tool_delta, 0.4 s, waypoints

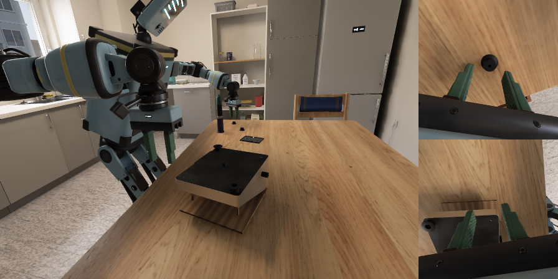R -128 203 464, 0 100 0, -93 0 36, 42. L 153 364 1469, 0 100 0, -57 0 82, 46. Base. Camera 419, -2 34 94, 100 7 0

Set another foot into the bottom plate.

R500500500 L498503534 B500500500
